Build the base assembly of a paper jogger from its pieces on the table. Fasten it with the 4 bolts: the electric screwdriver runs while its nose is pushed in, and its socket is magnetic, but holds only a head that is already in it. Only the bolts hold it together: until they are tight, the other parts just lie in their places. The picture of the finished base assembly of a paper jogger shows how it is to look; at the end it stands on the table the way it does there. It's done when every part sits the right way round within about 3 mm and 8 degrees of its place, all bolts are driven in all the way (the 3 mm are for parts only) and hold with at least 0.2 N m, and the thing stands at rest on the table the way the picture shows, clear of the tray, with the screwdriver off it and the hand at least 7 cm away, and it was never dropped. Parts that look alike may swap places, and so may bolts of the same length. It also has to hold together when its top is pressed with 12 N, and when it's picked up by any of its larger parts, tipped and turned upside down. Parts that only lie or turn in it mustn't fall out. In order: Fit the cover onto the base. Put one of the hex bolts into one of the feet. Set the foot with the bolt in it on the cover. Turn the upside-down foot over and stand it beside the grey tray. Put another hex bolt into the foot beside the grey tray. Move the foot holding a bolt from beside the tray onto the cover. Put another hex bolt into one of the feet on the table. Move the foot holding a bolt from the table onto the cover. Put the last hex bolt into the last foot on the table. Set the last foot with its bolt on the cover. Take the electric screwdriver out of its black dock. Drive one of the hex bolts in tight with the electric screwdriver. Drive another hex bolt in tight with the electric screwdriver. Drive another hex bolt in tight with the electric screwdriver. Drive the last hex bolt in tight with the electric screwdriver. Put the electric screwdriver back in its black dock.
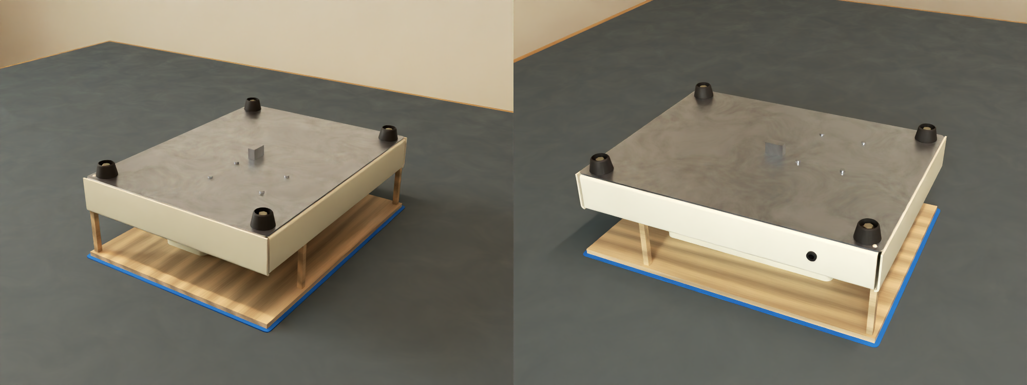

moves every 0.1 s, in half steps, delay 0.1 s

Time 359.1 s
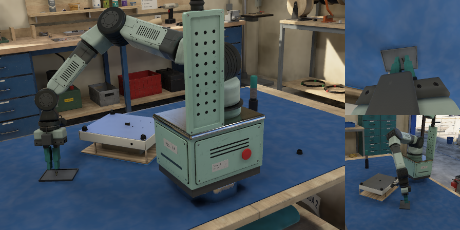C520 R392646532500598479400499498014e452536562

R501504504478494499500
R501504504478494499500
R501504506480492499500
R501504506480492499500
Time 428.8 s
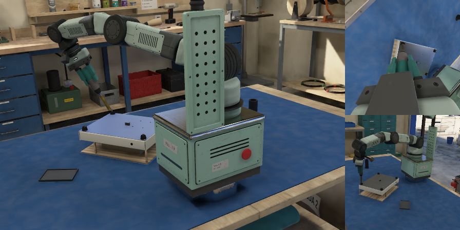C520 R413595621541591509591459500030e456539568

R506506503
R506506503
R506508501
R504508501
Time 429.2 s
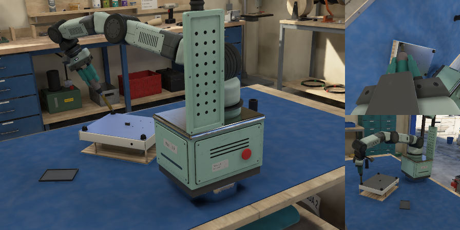C520 R415595621542590510591458499030e456538568

R504508501
R504508501
R506508501
R512506502497500508500
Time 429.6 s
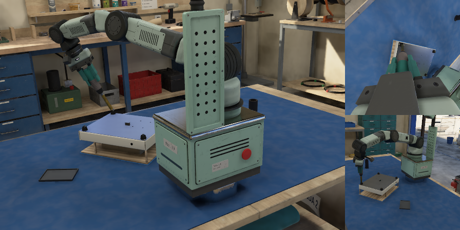C520 R415596621542590509591458499030e457536568

R521502505496500517500
R529498508494500527500
R536496509493500535500e589404528
R538496511493500537500
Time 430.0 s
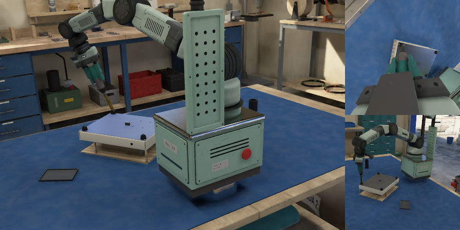C520 R420594622530595507595470500030e464524570

R538500509493500537500
R533504508494500533500
R527506504496500527500
R516510500497500519500
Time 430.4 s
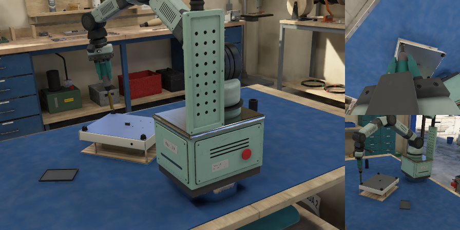C520 R427593624509600503600491501030e482509575

R508512499497500510500
R503514495497500506500
R501516496
hold
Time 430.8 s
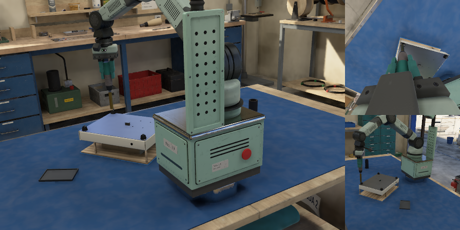C520 R429593625501600501600499501030e488505576

R501518496
hold
R501516494
R497510494
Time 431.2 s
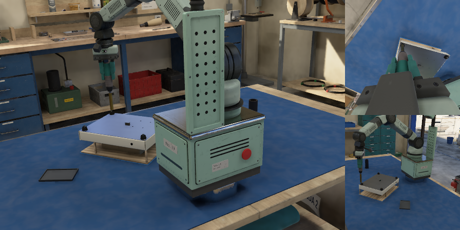C520 R429594625501600501600499501030e488506576

hold
hold
hold
hold
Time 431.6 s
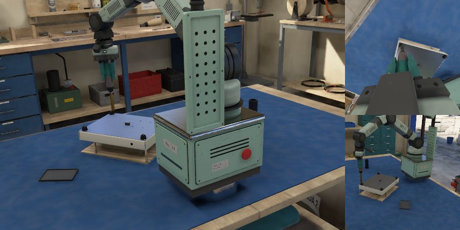C520 R430594624502600501600498501030e487506576

R494508497
hold
hold
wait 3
R494492497
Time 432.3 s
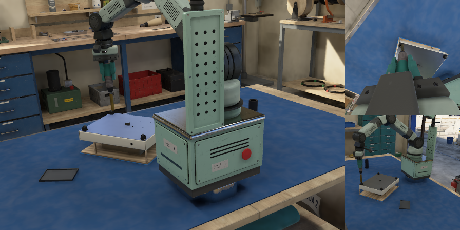C520 R430594624502600501600498501030e487506576

R493468495
R494454499
R499452510
R499468510
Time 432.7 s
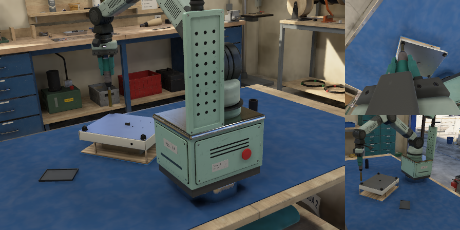C520 R429587624500600500600500501030e489504575

hold
hold
hold
hold
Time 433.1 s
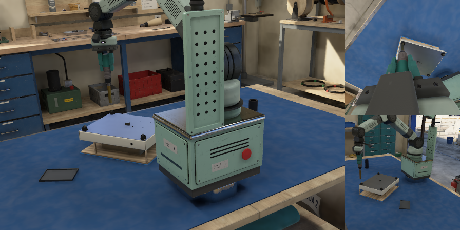C520 R429585625500600500600500501030e489504575

R500498502
hold
hold
hold
